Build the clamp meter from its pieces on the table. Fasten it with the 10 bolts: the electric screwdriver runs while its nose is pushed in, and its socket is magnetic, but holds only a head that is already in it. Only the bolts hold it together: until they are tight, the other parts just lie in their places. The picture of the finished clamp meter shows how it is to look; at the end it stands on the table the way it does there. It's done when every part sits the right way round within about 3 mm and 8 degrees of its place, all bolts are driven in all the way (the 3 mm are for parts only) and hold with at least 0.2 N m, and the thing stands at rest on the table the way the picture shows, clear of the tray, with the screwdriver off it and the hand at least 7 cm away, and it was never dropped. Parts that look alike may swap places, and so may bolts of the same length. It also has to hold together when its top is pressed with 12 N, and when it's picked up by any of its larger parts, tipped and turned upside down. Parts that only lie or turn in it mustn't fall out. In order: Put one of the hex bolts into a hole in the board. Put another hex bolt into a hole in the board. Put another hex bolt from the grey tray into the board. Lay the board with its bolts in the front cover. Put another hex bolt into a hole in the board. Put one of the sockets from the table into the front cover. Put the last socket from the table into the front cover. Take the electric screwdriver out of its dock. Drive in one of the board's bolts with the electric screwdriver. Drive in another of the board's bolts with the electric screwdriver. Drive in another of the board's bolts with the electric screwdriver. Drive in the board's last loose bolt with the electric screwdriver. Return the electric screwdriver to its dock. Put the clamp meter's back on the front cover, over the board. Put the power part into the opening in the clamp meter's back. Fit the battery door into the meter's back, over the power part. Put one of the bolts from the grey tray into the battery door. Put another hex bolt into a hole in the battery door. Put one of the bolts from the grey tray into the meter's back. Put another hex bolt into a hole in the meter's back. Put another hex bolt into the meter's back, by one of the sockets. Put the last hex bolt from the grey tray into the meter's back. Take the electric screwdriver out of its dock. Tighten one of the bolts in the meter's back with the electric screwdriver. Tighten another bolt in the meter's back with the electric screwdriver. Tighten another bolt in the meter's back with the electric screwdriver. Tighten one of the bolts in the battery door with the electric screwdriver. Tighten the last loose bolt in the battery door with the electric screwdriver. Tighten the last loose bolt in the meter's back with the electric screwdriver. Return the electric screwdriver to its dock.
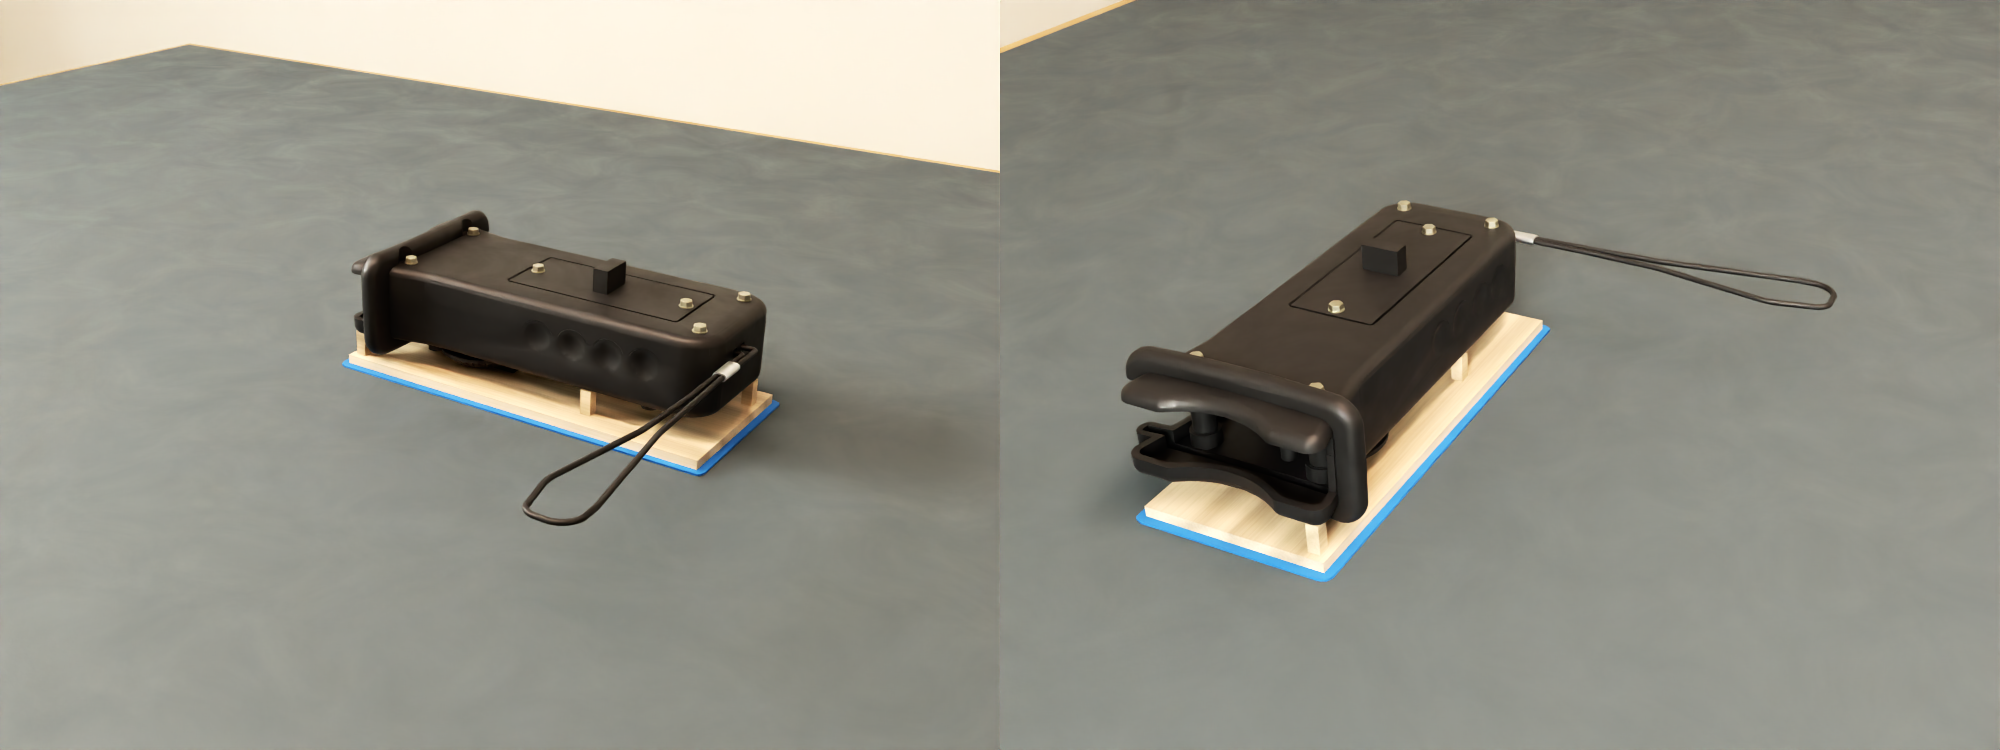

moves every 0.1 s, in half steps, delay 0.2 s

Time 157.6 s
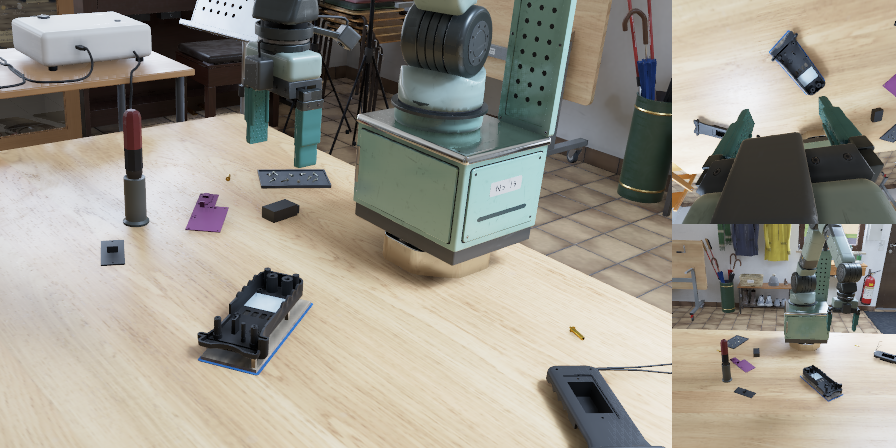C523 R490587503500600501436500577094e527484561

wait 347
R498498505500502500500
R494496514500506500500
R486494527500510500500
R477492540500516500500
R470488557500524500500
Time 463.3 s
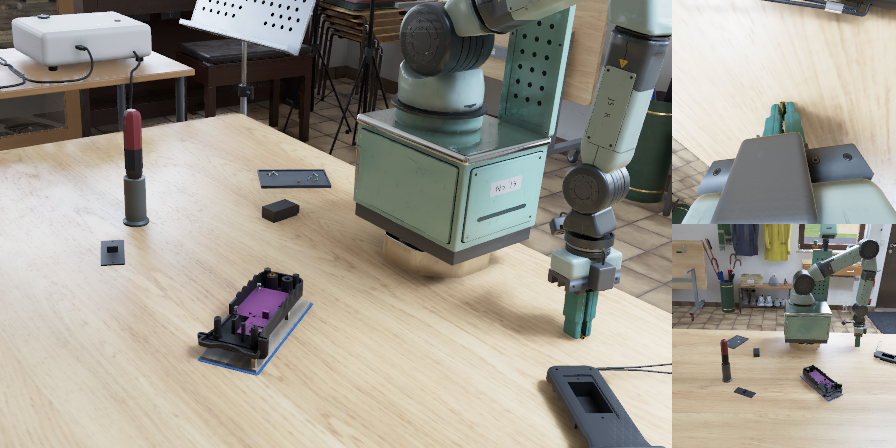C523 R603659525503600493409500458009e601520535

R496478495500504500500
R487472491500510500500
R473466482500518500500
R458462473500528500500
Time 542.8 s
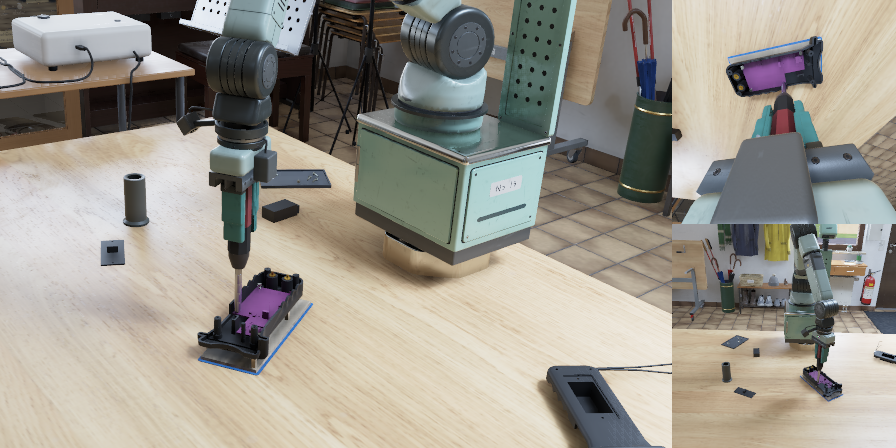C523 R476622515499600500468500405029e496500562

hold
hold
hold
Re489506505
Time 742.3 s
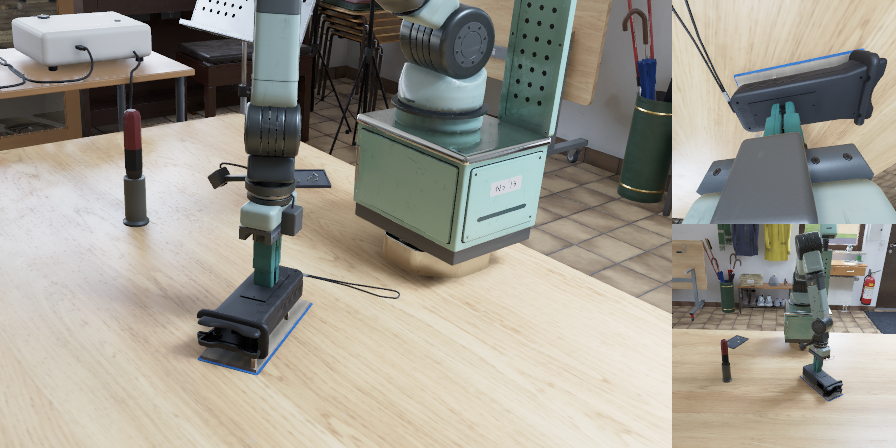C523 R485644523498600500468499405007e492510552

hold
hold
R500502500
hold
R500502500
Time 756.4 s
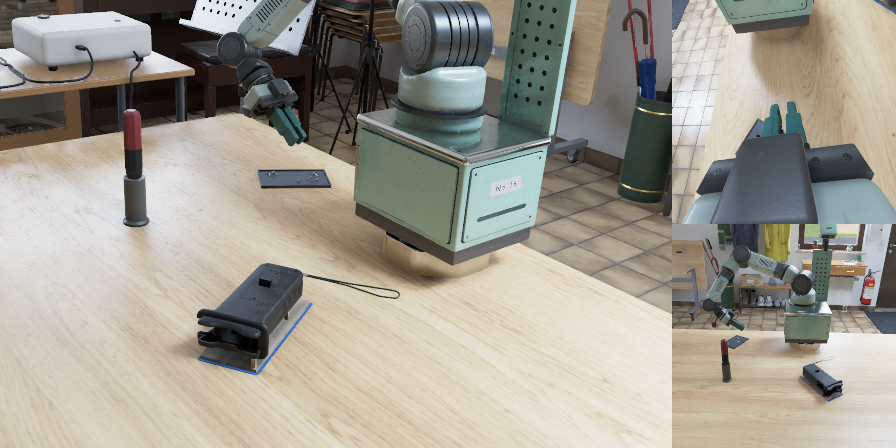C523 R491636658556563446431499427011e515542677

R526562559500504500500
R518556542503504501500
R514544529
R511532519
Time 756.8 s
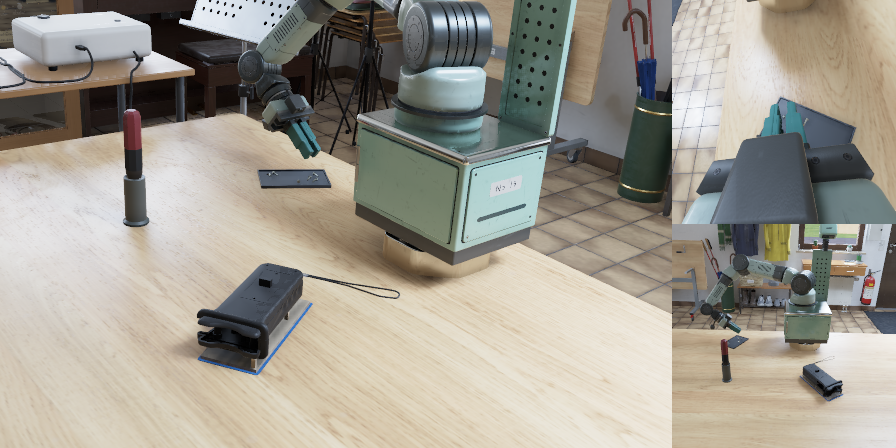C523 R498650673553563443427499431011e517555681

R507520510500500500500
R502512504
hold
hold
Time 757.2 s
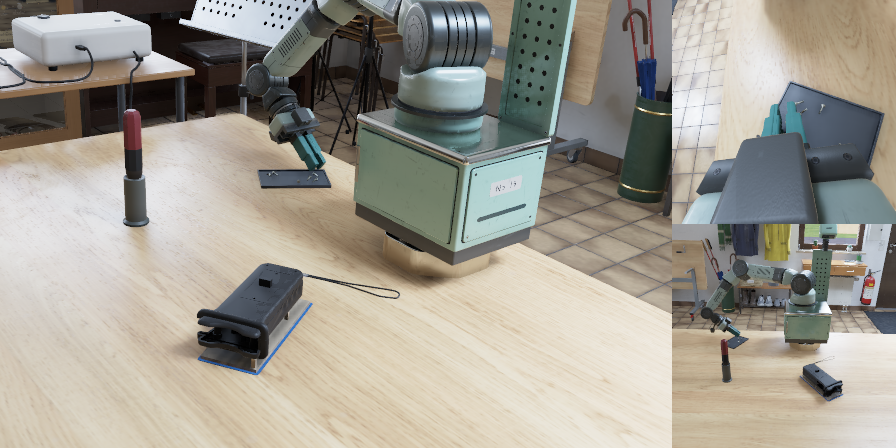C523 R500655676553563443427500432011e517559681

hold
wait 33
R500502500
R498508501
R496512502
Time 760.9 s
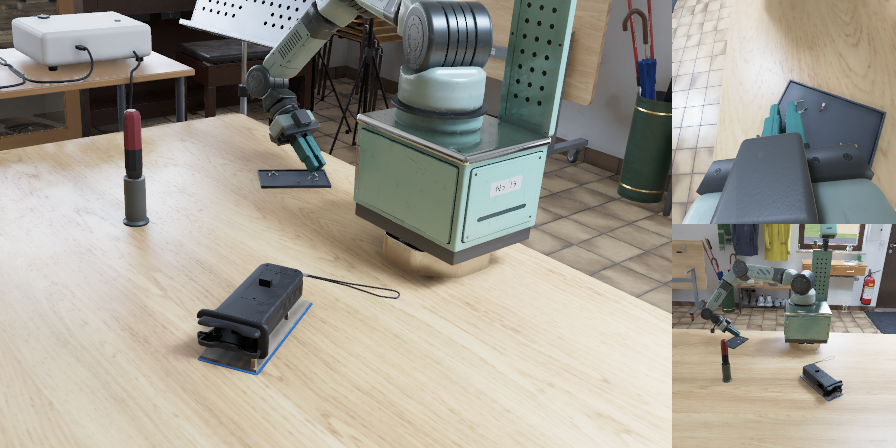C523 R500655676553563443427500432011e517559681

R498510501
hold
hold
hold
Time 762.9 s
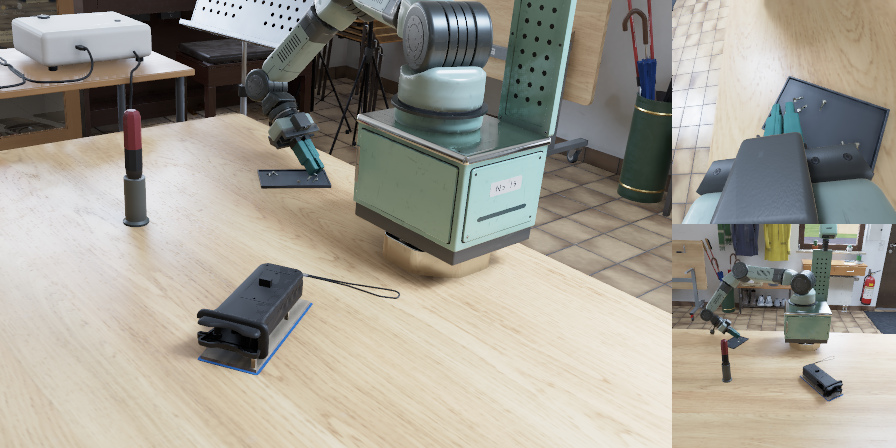C523 R499657676553563443427500432006e517561681

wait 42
R500498500
R500494500
R500488500
R499484498
R494478496502500499500
R490472494505500497500
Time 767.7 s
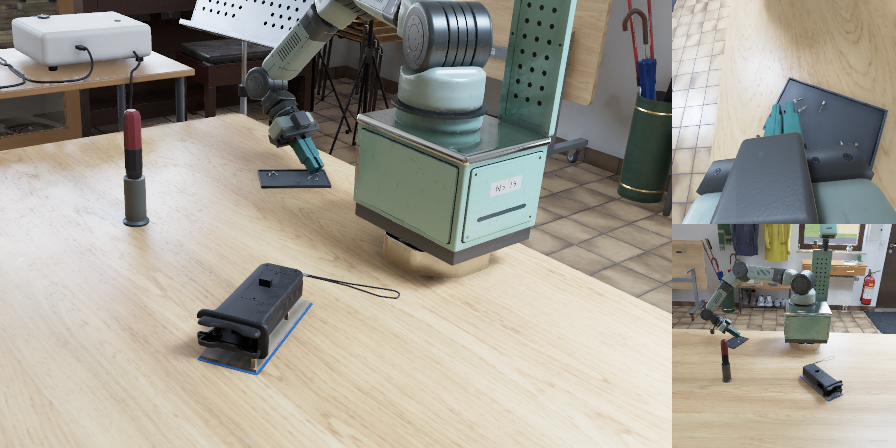C523 R499655676553563444427500431006e517559681

R481466485507498497500
R472458474511496495500
R458450463516494492500
R448444456520494490500
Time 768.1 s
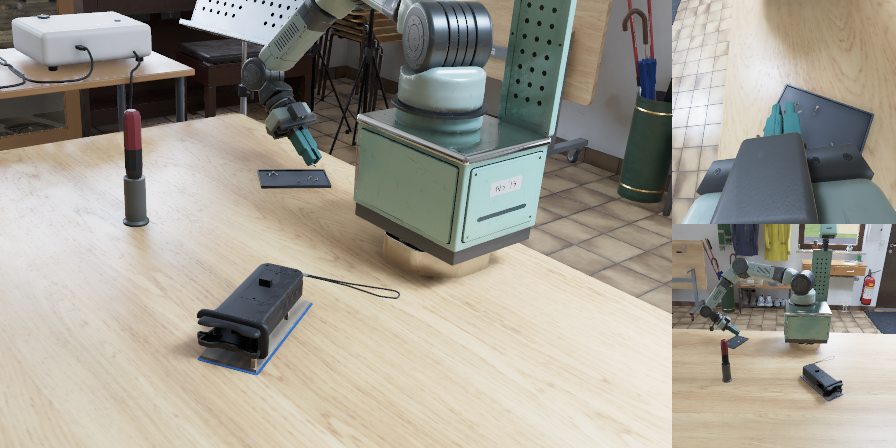C523 R496649674554565447428504431006e514551679

R444438445522494491500
R445436436525494492500
R446444429525494492500
R442450421526494494500
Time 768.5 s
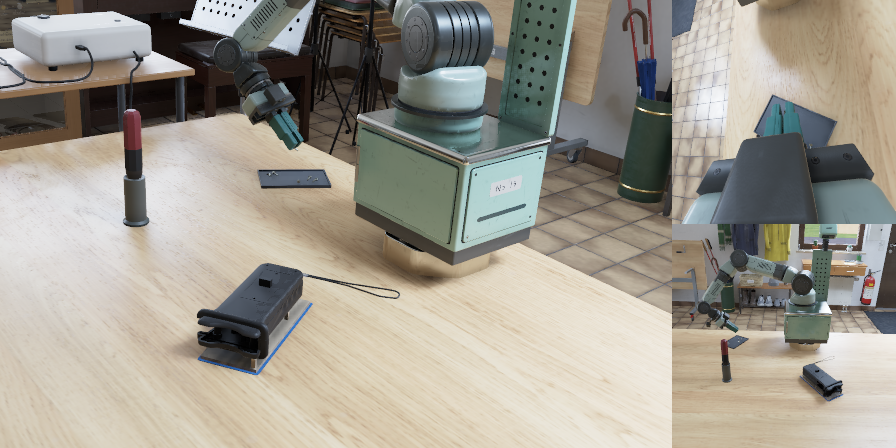C523 R485636663561569460432520430006e503537669

R446458420528494498500
R447468419529494499500
R450484415530496501500
R451494404530496503500
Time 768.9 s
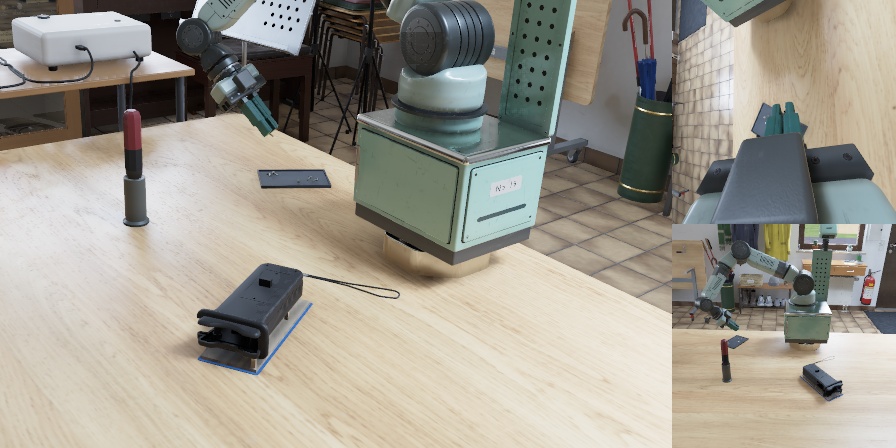C523 R473626646565573478436536432006e492526654

R459498402532498507500
R468498402531498509500
R477500398528498511500
R484500394528498513500e474478419
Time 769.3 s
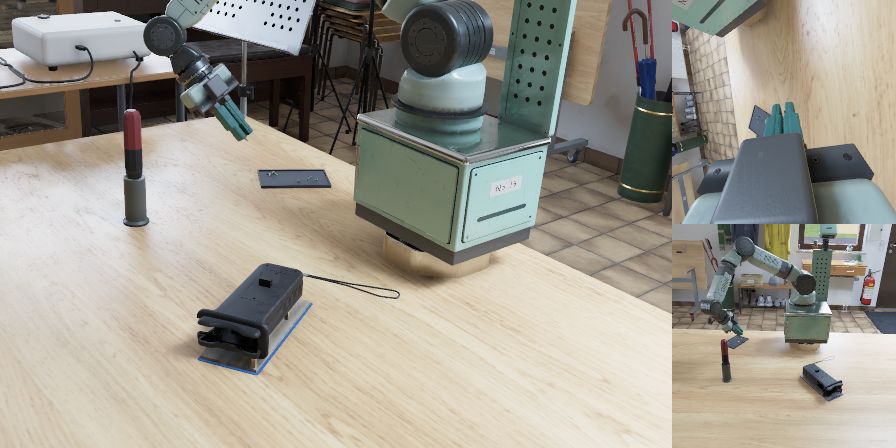C523 R463624626563578498436550441006e482520636

R489498394528500516500
R492494395525502519500
R501498391523502520500
R510504391522502523500
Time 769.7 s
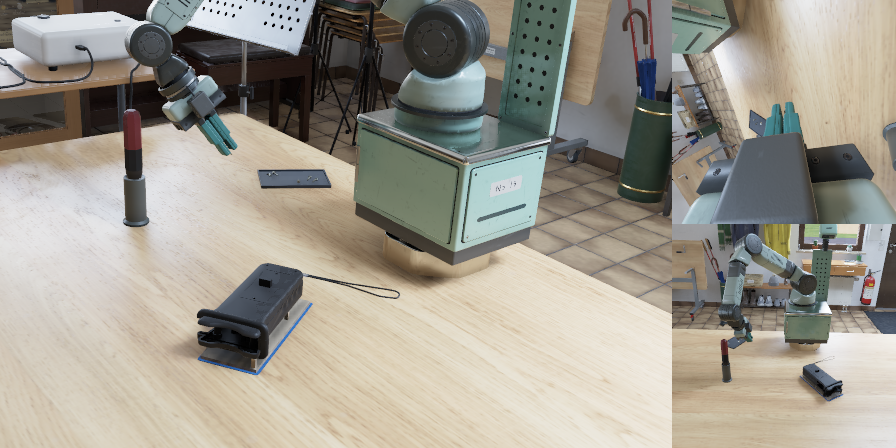C523 R460624603554583515431554452006e477515618

R515504393518504524500
R518500394517506525500
R523504391513506527500
R527508394511506528500
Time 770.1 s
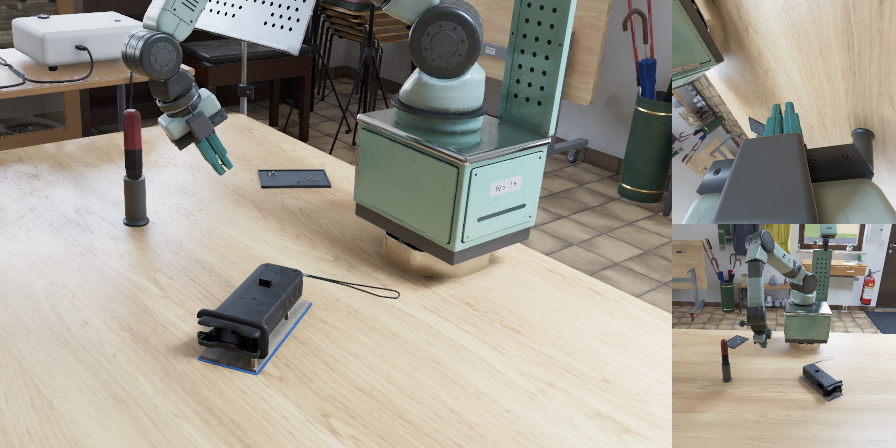C523 R462624579540587528421548462006e477510597

R537512398508508530500
R546514402505508529500
R549522408501508529500e528494420
R549530417498510528500
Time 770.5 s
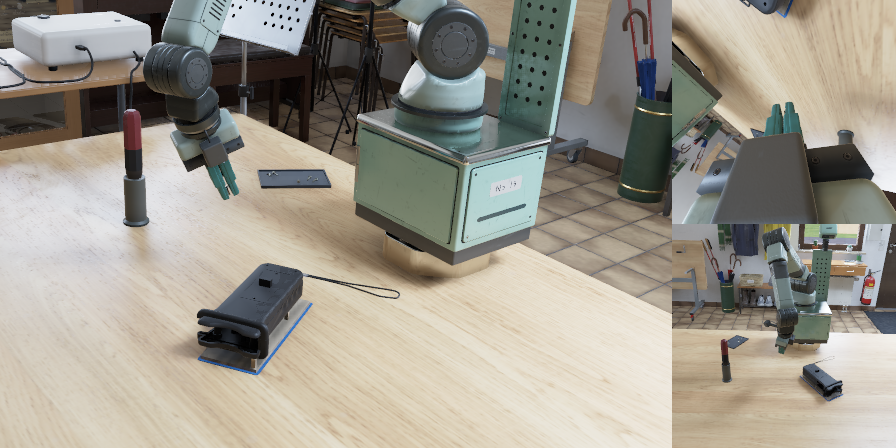C523 R469626557522592534411533469006e482507577

R556536422495510527500
R557538430494510525500
R552536442493508521500
R541534456494506516500
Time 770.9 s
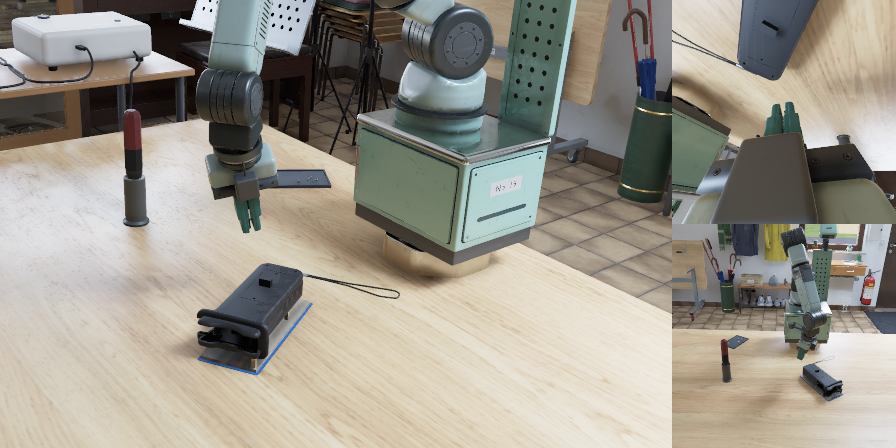C523 R480633539505595531404513475006e490508559

R529528468495504509500
R519522480496504506500
R507516492
R503512496
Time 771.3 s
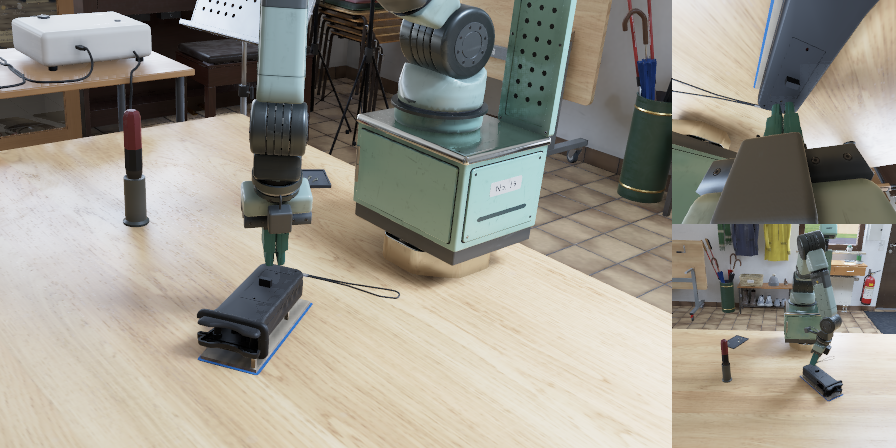C523 R488640530497596528402503479006e495510548

R499506498
hold
hold
hold
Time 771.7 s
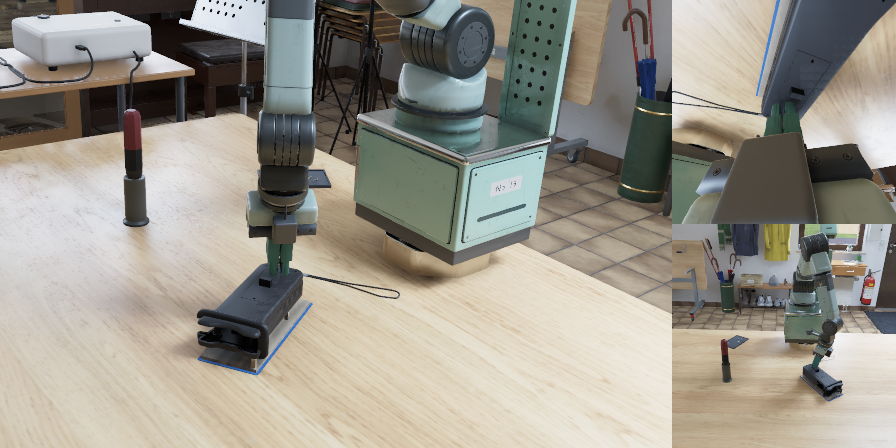C523 R489642529496596527402501480006e495511547

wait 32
R499502503
R499506507
R499510512
hold
R499502503
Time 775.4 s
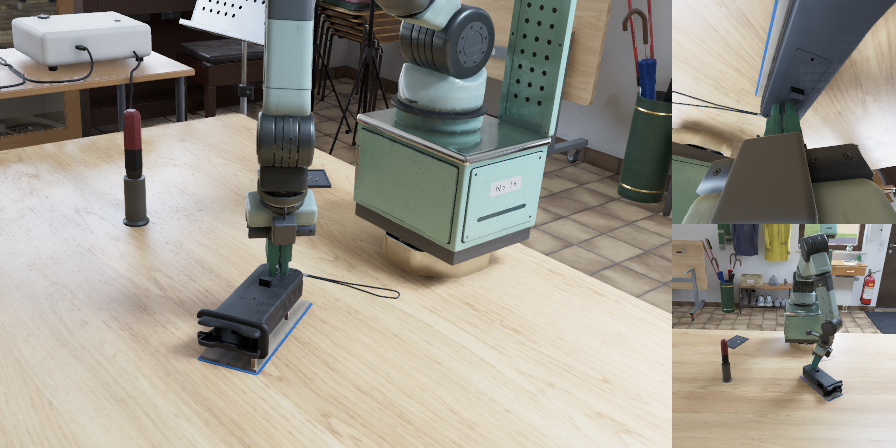C523 R488643531496596527402502480006e495512547

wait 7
R500502500
hold
R500502500
R500502500
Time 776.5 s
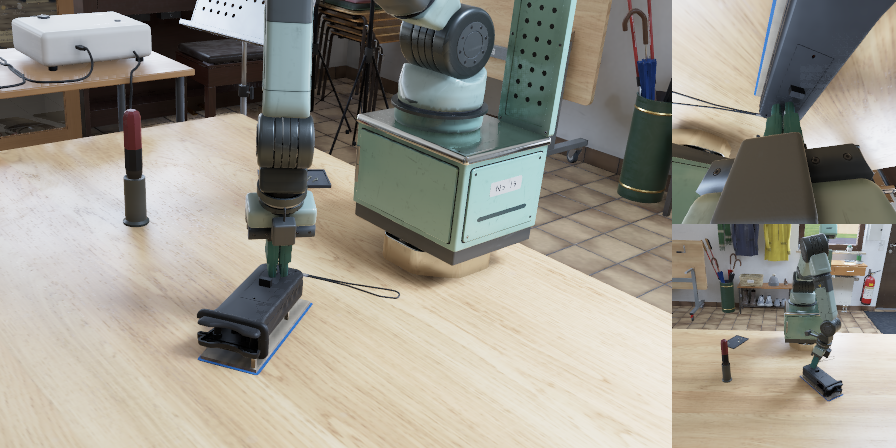C523 R488644531496596527402502480006e495512547

hold
R500502500
hold
R500502500
hold
R500502500
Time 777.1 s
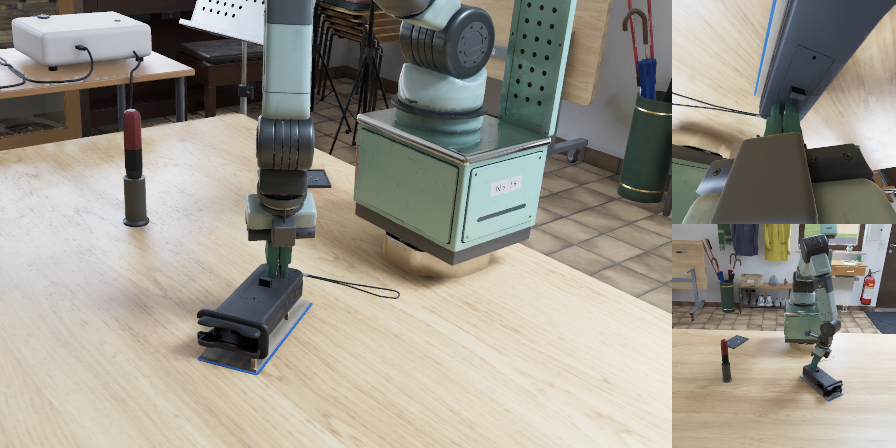C523 R488644531496596527402501480006e495512546

hold
hold
R500502500
hold
R500502500
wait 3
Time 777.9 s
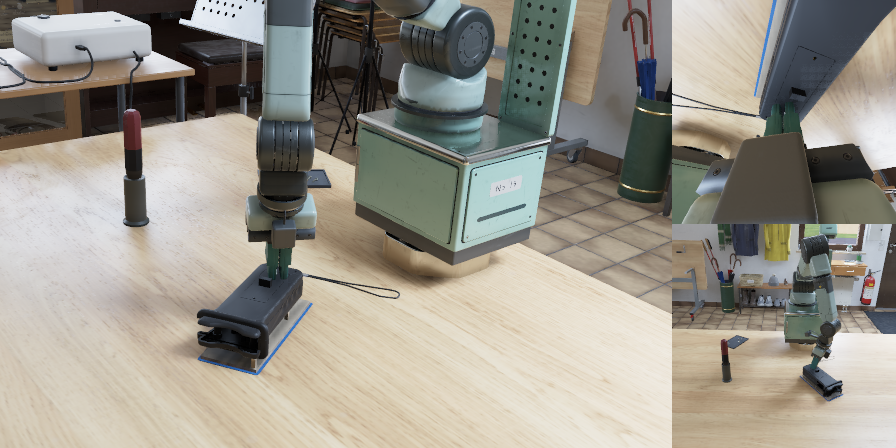C523 R488645531496596528402501480006e495513546

hold
hold
Re530496474
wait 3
R500502500500500500514
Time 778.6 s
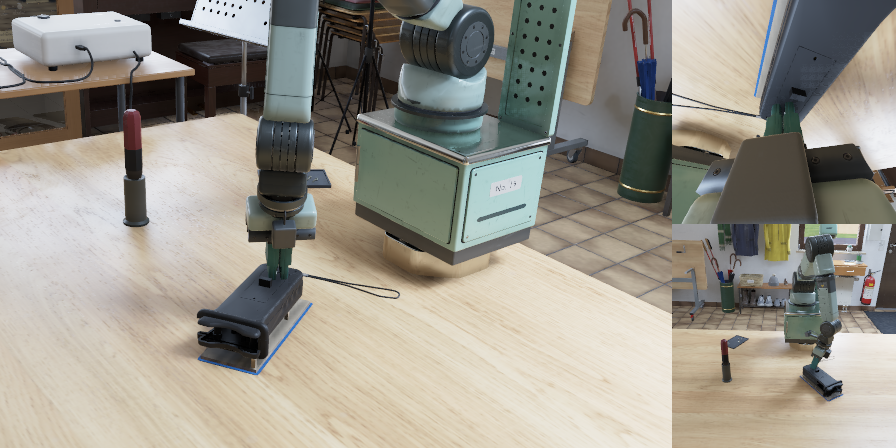C523 R488645531496596528402502480006e498512543

R500502500500500500504
hold
hold
hold
hold
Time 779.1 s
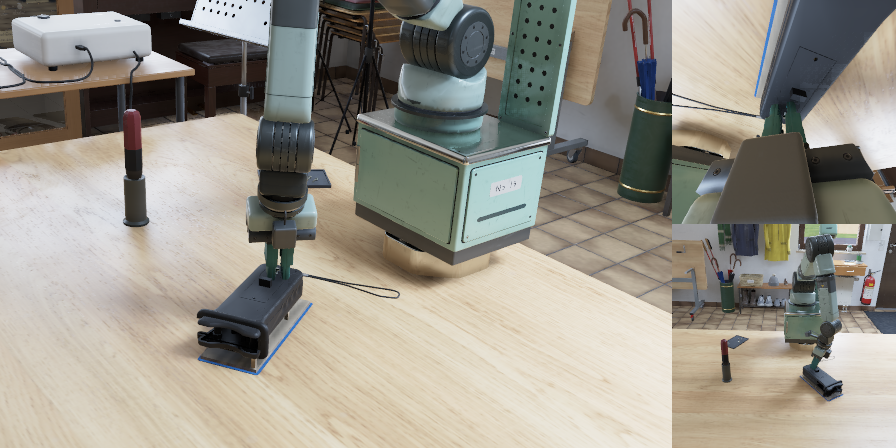C523 R489645531496596528402502480010e498512543

hold
hold
hold
hold
hold
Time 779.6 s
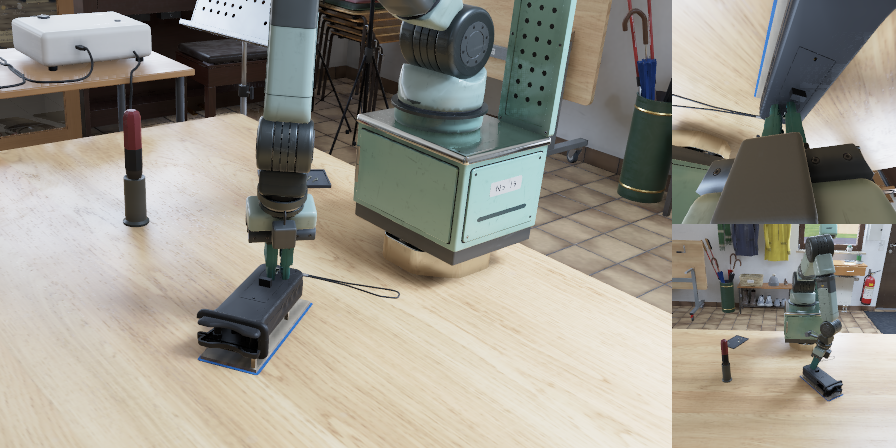C523 R489645531496596528402502480010e498512543

hold
hold
hold
hold
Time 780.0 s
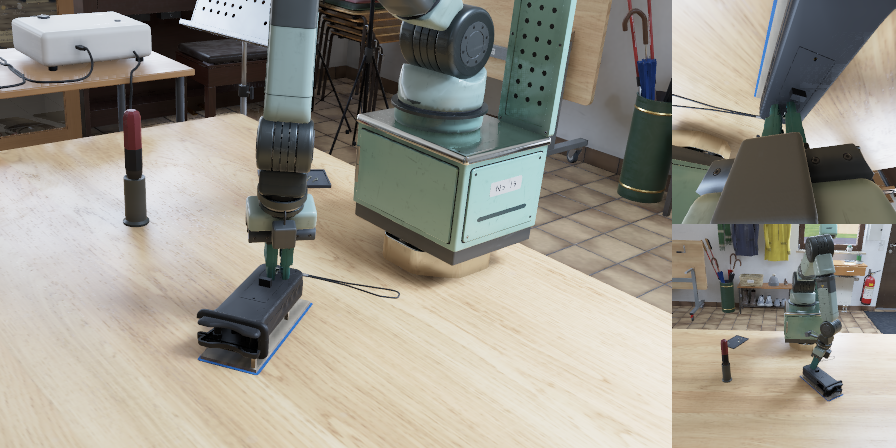C523 R489645531496596528402502480010e498512543

hold
hold
hold
hold
hold
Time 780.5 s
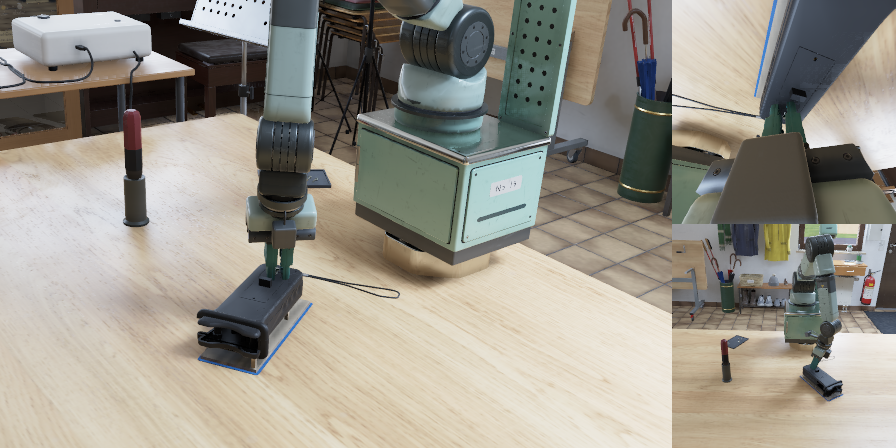C523 R489645531496596528402502480010e498512543

hold
hold
hold
hold
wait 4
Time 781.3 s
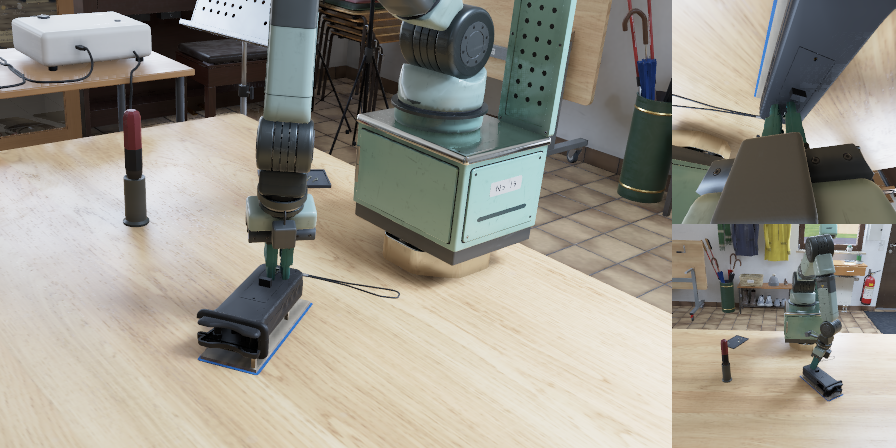C523 R489645531496596528402502480010e498512543

hold
hold
hold
hold
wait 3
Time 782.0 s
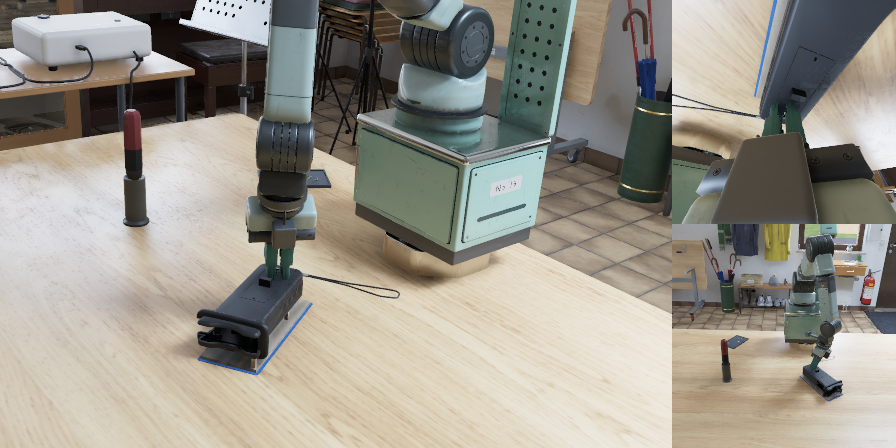C523 R489645531496596528402502480010e498512543

hold
hold
hold
hold
hold
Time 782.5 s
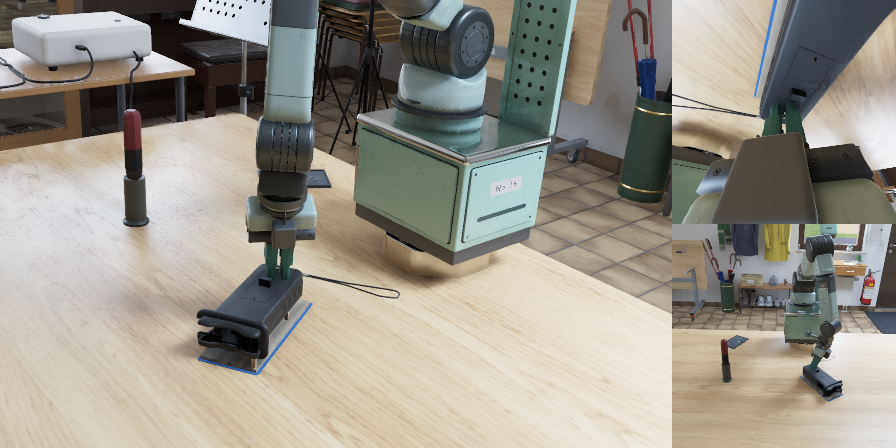C523 R489645531496596528402502480010e498512543

hold
hold
hold
hold
hold
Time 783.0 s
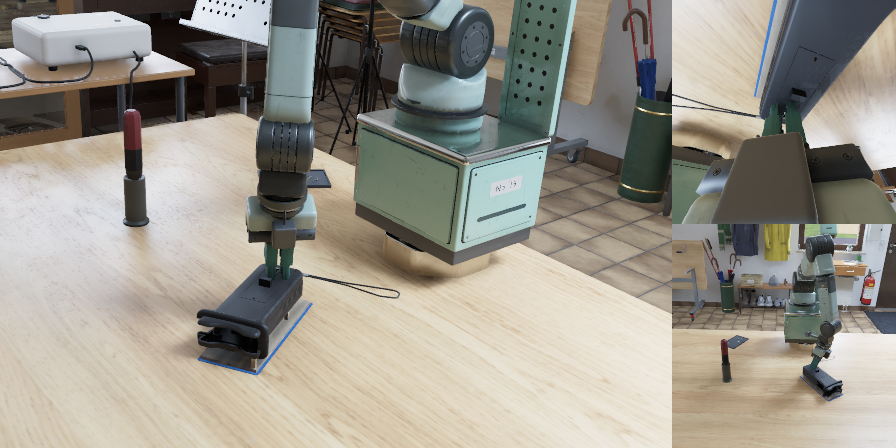C523 R489645531496596528402502480010e498512543

hold
hold
hold
hold
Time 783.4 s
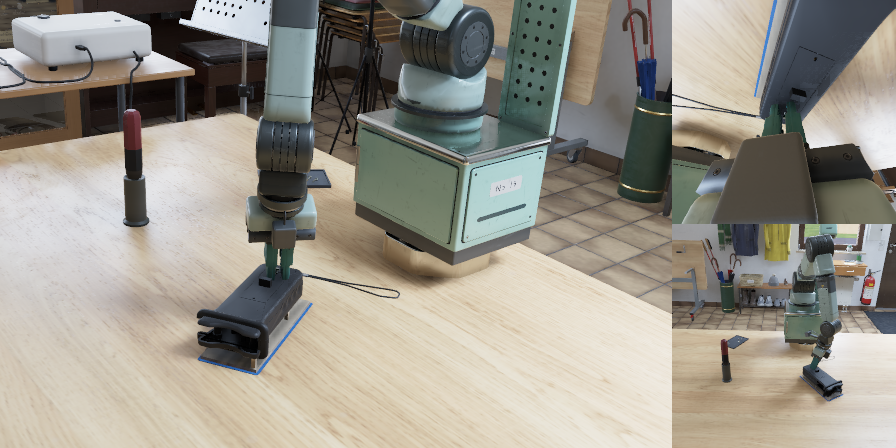C523 R489645531496596528402502480010e498512543

hold
hold
hold
hold
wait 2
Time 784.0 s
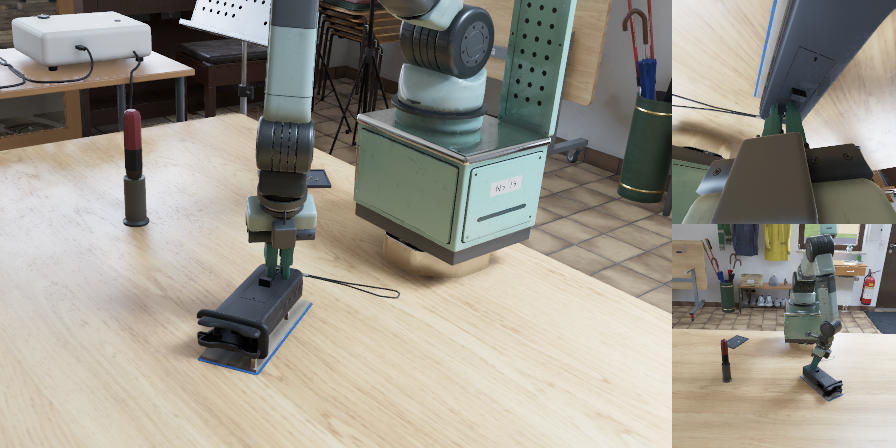C523 R489645531496596528402502480010e498512543

hold
hold
hold
hold
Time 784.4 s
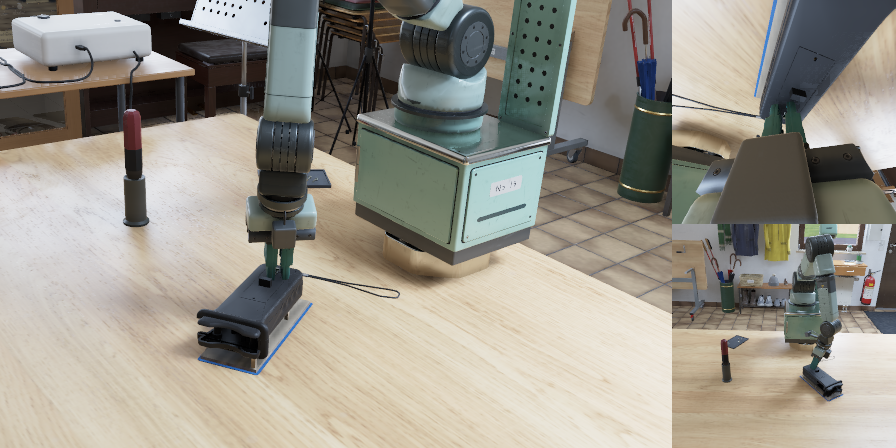C523 R489645531496596528402502480010e498512543

hold
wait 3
R500500500
R500496500
R500490500
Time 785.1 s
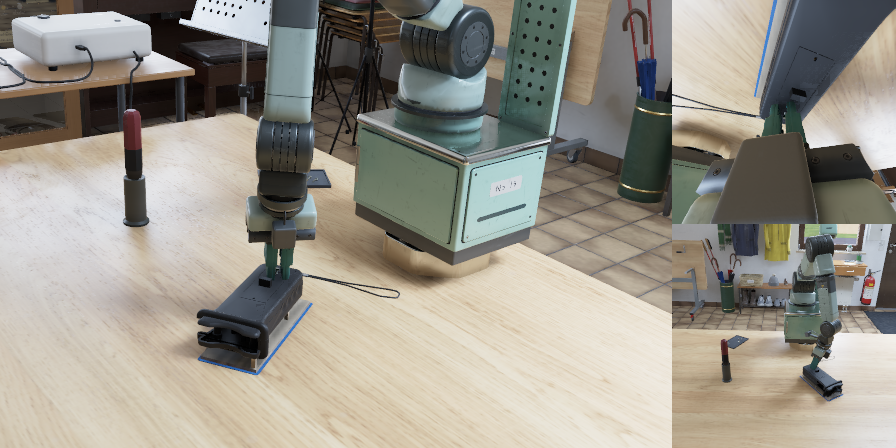C523 R489645531496596528402502480010e498512543

R499484498
R499480498
R497482504
R493484512498504501500
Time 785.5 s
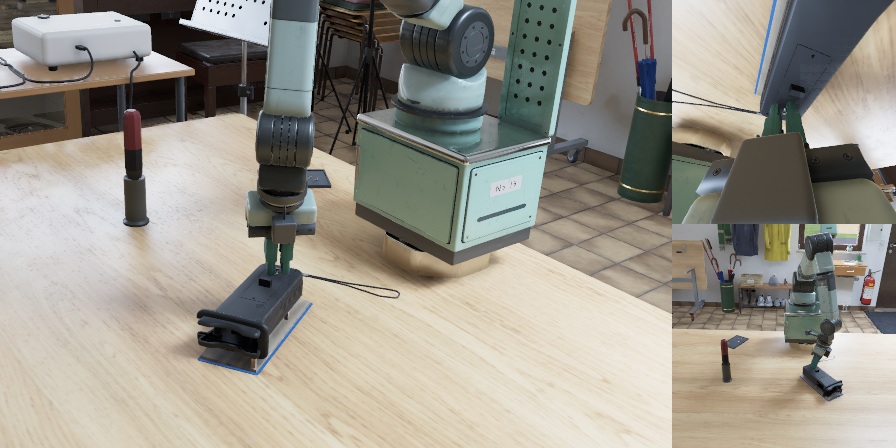C523 R488642531496596528402502480010e499510545

R484490526496512500500
R471496541495518498500
R454498558493526499500
R445498566492530502500
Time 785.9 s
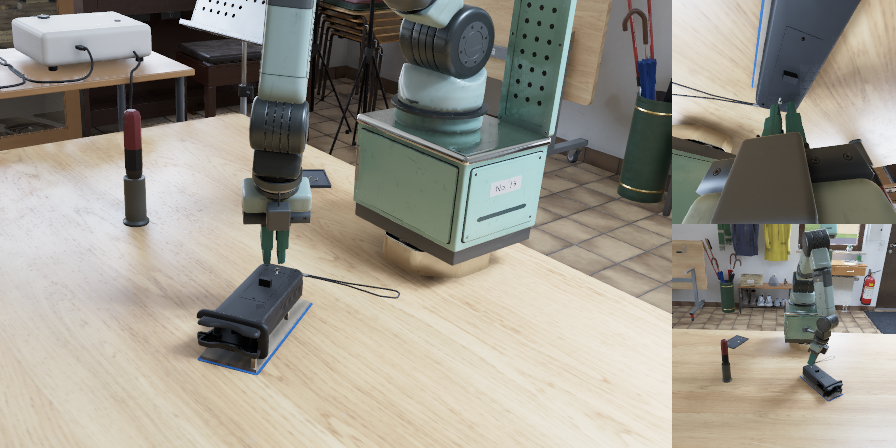C523 R485639536498597525401501487010e497507550

R444496569490530503500
R453494563490526503500
R465494548494520501500
R478496528496512502500
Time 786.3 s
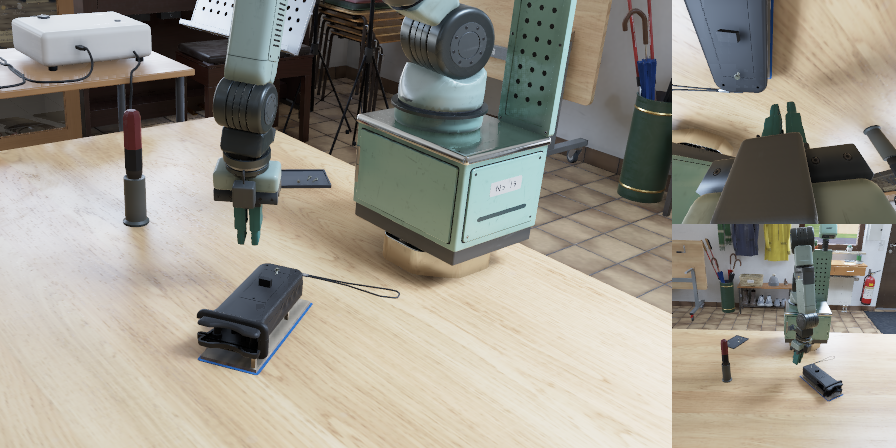C523 R474638550502598518400500509010e490505563

R490498511498506501500
hold
hold
hold
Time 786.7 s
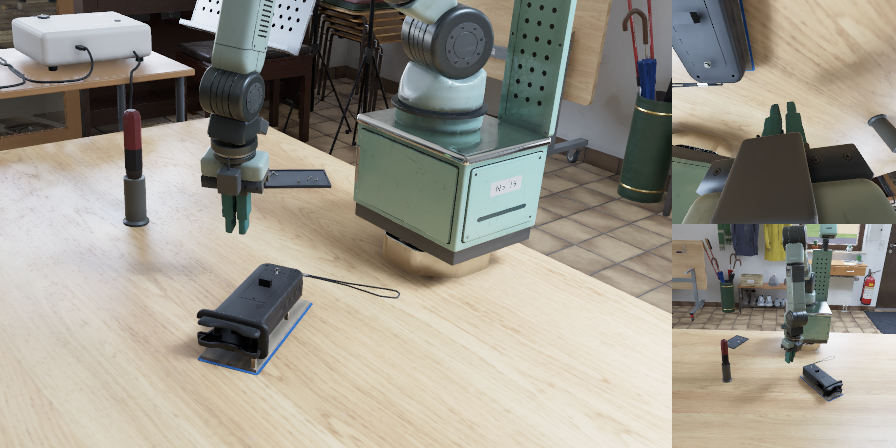C523 R471638554502599517401500515010e489504567

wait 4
R501502502500504500500
R501504506496516500500
R500508513493532499500
R497510521489548501500
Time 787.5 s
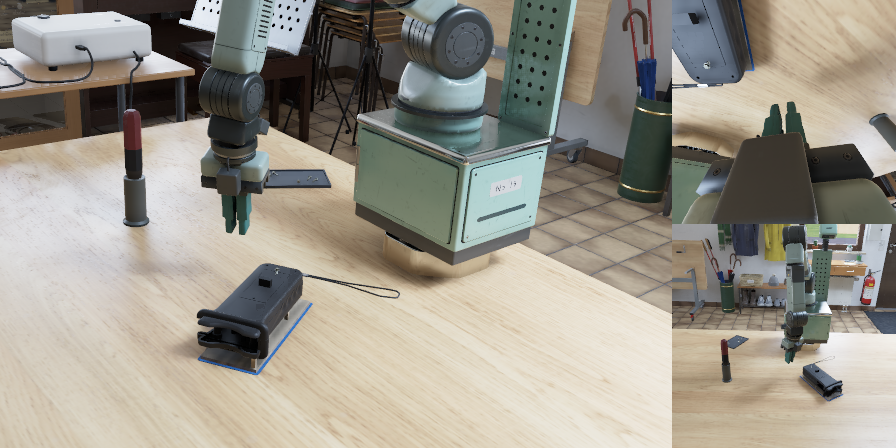C523 R471638555504599514403500523010e489504568

R492514526487564502500
R485516534487578504500
R478516546486594507500e481506544
R468514562485604510500
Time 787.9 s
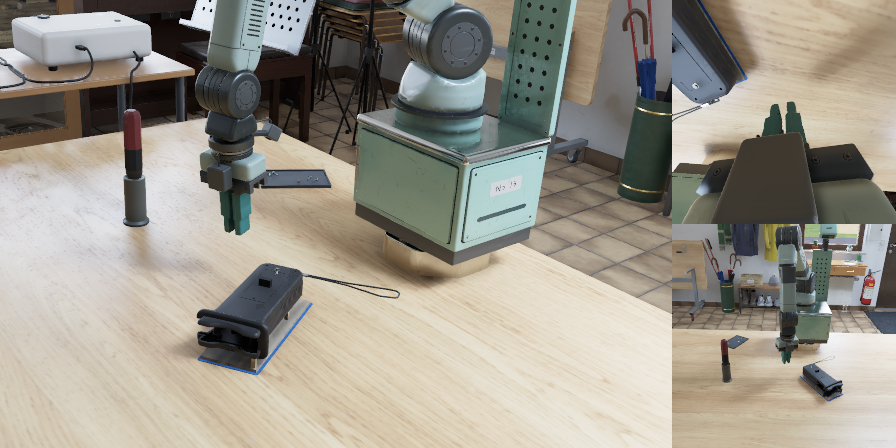C523 R469642562506600502427503568010e485505575

R460514577488612512500
R458514598494618514500
R460514619497624517500
R471512634502620519500e488508568
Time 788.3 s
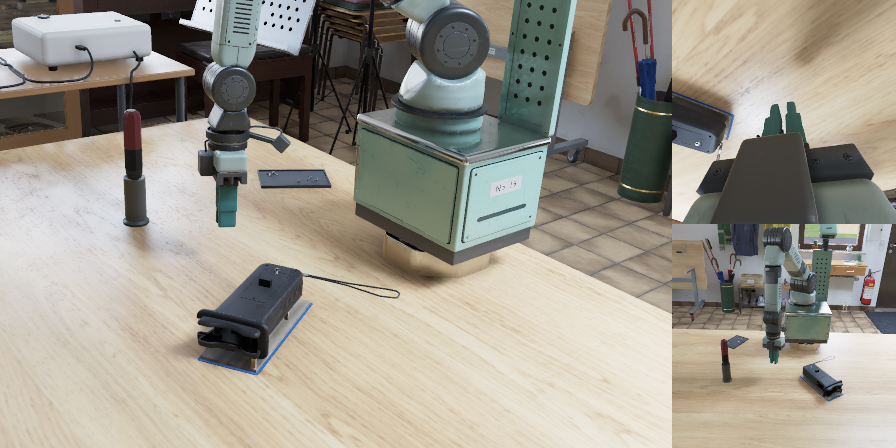C523 R461644577496600495493505600010e481506588

R485508649508616521500
R504504660513612518500
R522498656515604517500e502506559
R537496640518592514500e504506554
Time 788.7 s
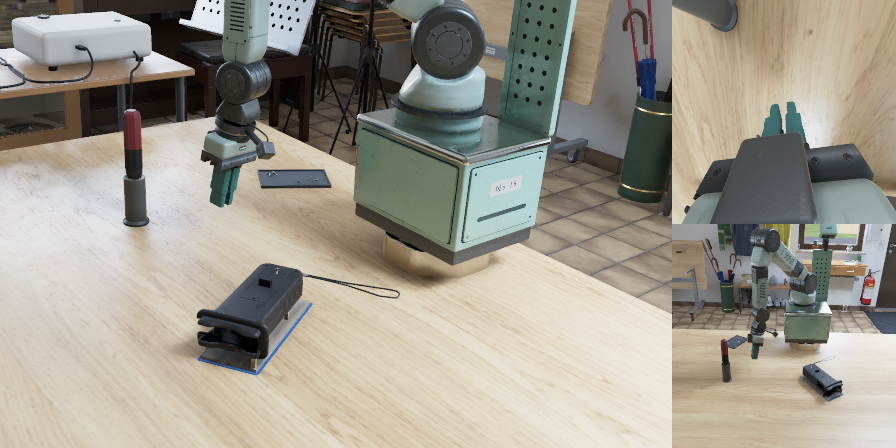C523 R459646613482598513578506562010e479508602

R545494620519580511500
R546494595518564509500e503504534
R541494571514548506500
R531496545508530503500
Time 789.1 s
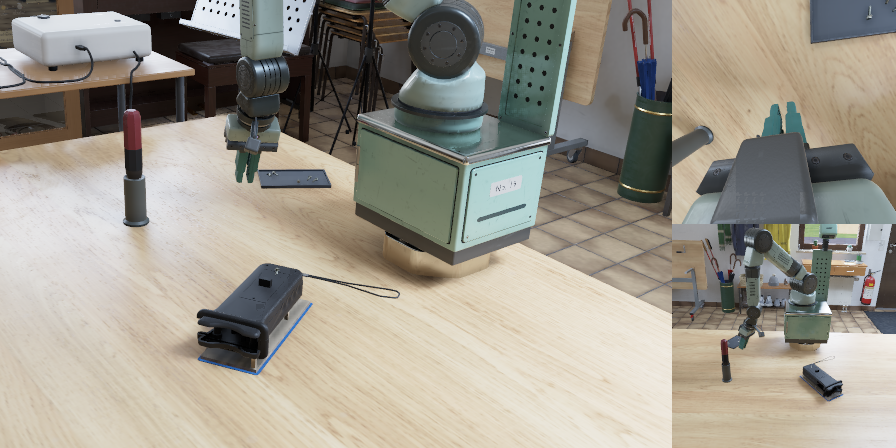C523 R467645635486594532598509516010e480509613

R514498520504512500500
hold
hold
R499500498500500500500
